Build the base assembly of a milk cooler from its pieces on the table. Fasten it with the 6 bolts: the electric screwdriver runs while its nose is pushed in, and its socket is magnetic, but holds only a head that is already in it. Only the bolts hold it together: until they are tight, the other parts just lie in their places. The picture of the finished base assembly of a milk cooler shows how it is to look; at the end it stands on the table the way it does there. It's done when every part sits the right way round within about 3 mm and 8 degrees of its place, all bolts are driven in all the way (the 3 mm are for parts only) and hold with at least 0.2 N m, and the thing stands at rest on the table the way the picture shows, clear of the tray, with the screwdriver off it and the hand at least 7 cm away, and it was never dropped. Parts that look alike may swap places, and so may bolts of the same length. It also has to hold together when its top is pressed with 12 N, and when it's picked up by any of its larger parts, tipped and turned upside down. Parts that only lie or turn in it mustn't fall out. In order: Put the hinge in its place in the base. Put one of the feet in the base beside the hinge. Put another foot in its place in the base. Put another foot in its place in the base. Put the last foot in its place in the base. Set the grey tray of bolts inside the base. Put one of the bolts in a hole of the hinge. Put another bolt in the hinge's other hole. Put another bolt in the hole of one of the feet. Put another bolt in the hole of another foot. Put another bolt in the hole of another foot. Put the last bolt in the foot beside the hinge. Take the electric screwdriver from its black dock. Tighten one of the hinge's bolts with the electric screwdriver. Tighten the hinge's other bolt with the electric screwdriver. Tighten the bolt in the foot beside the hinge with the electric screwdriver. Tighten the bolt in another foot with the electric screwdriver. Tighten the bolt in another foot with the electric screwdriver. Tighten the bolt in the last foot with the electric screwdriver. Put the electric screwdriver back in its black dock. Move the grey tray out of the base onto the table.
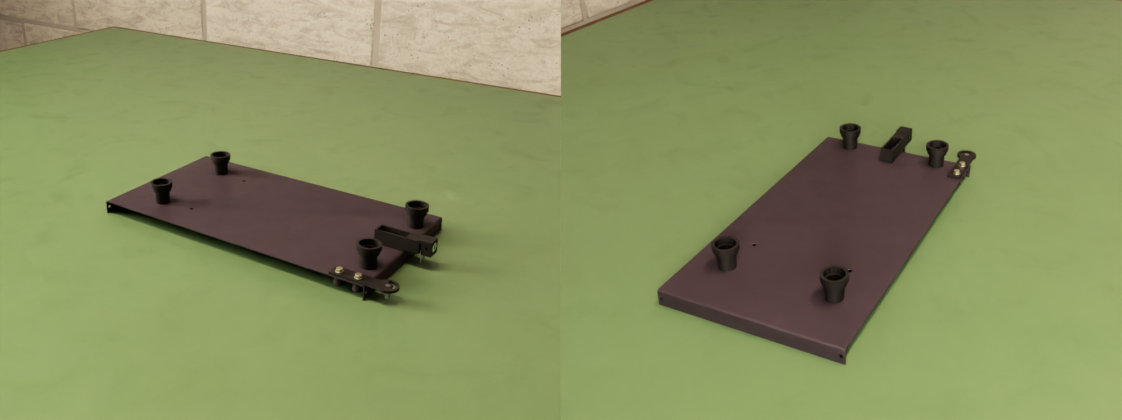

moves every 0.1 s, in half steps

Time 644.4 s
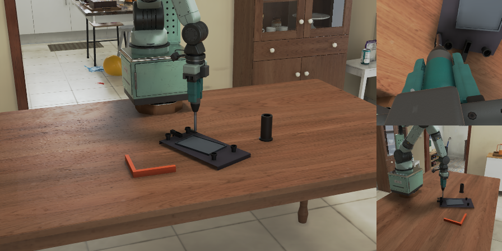C520 R503637682500600500456500410037e471506700

hold
R500500500
R500504500
R499506502
R499508502
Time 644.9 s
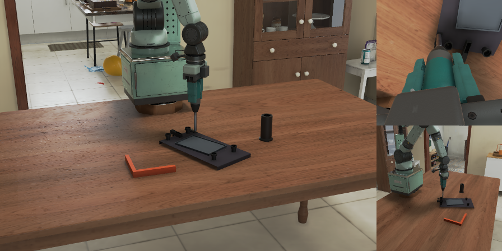C520 R503637682500600500457500410037e472506700

R499510502
hold
R499508502
hold
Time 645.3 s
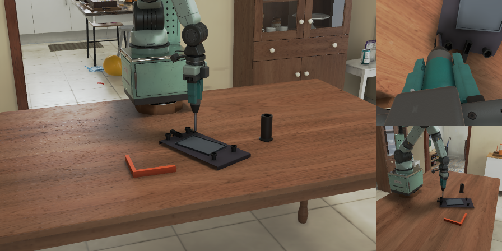C520 R503638682500600500457500410037e472506700

hold
R498508499
hold
hold
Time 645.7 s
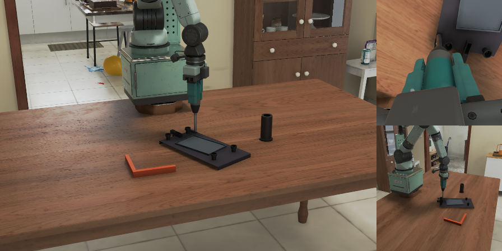C520 R503638682500600501457500410037e472506700

hold
hold
hold
hold
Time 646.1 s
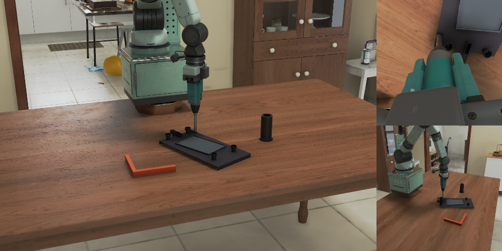C520 R503638682500600500457500410037e472506700

hold
hold
hold
hold
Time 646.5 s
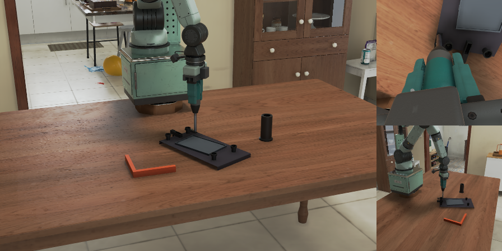C520 R503638682500600500457500410037e472506699

hold
hold
hold
hold
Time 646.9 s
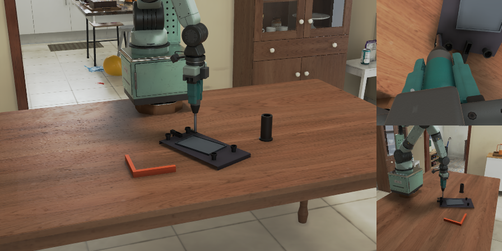C520 R503638682500600500457500410037e472506699

hold
hold
hold
R497506500
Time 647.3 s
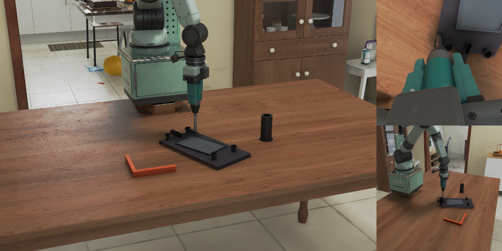C520 R503638682500600500457500410037e472506699

hold
hold
hold
R498506499
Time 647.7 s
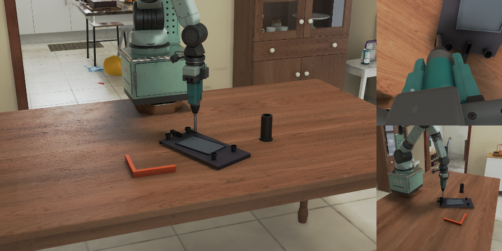C520 R503638682500600500457500410037e472506699

hold
hold
R497506500
hold
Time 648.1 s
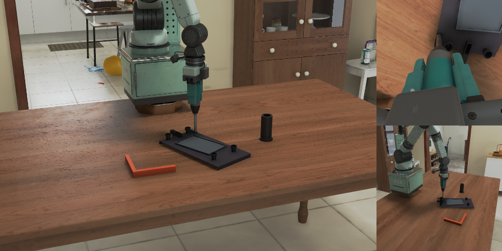C520 R503639682500600500457500410037e472507699

R498506499
R498506499
hold
hold
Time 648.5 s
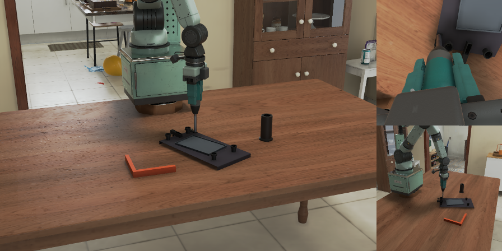C520 R503639682500600501457501410037e472507699

hold
hold
hold
hold
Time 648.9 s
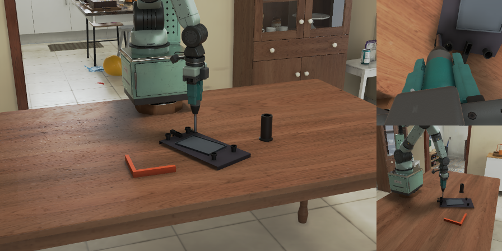C520 R503639682500600501457501410037e472507699

hold
hold
R498506499
hold
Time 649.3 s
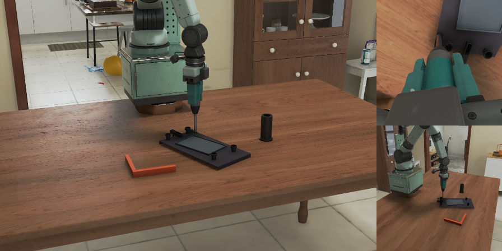C520 R503639682500600501457501410037e472507699

hold
hold
hold
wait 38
R498500499
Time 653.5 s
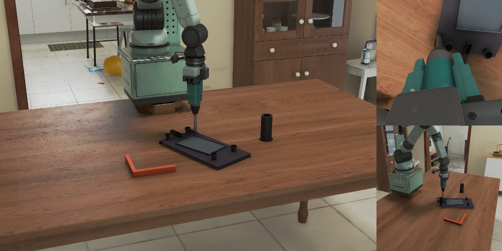C520 R503639682500600501457501410037e472507699

R498492499500500500500
R500488500
R500486500
R499478504
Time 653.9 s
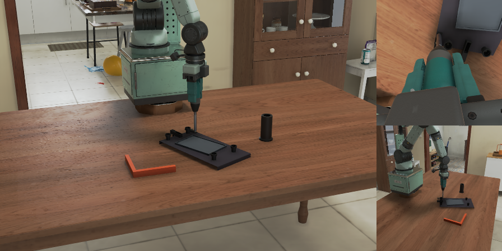C520 R503636681500600501457500410037e471506700

R494474511
R490478515
R487486515499500502500
R493494512
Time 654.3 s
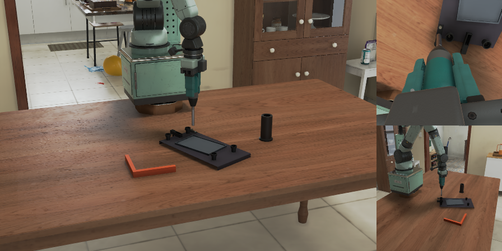C520 R501633684499600500457500410037e469502704

hold
hold
hold
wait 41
R497500500498502499500
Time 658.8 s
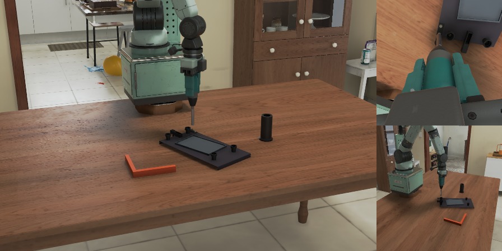C520 R501633685499600500456500410037e469502705

R496502499498508499500
R496502499500510500500
R498504499502510501500
R500506500500510500500
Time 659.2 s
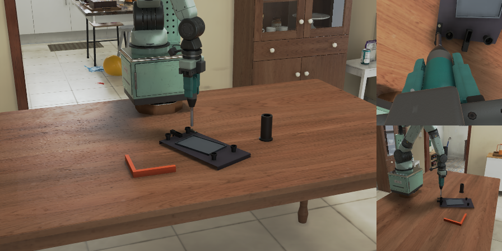C520 R500634685499600500450500413037e470502705

R502506501500510500500
R499504502500510500500
R500502500500510500500
R500502500500508500500
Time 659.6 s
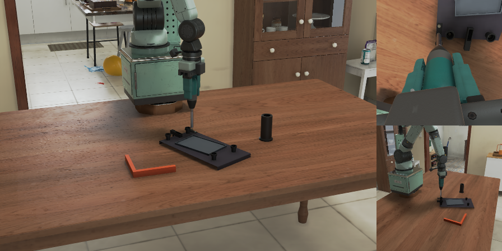C520 R500635685499600500444500417037e471502704

R500502500
R500502500
hold
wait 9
R502500501
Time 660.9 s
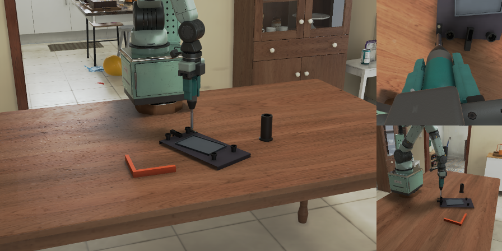C520 R500636685499600500443500418037e472503704

hold
hold
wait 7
R500500500
R500502500
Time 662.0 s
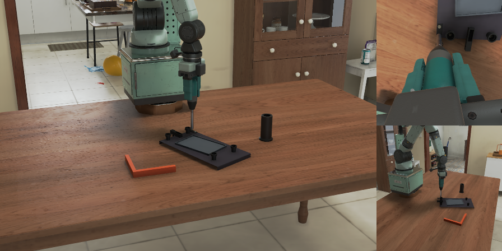C520 R500636685499600500443500418037e473503704

R500502500e495504493
hold
R500500500
hold
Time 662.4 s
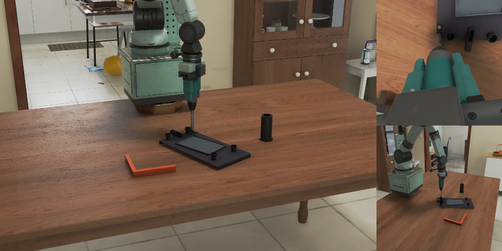C520 R501637685499600500443500418037e472504703

hold
hold
hold
hold
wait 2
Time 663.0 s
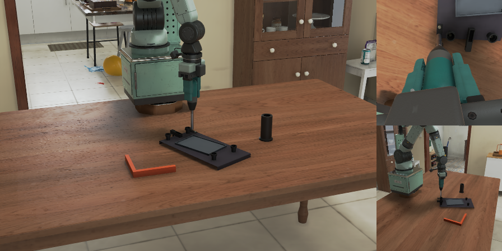C520 R500637685499600500443500418037e472504703

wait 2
R498500499
hold
R500500500
R500500500
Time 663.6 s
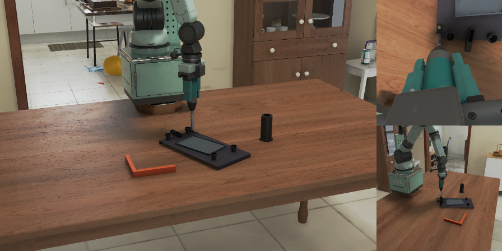C520 R500637685500600500443500418037e472504702

R500502500
R499506502
R499508502
R499508502
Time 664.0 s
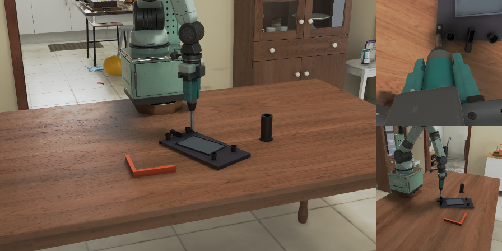C520 R500637685500600500443500417037e473504702

R499508502
R499508502
hold
hold
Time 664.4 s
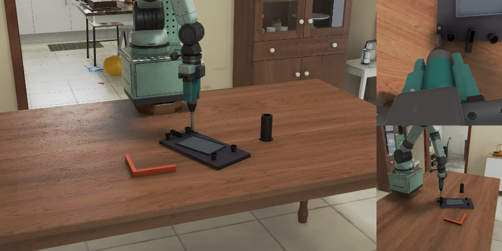C520 R500638685500600500444500417037e473504702

R499506502
hold
hold
hold
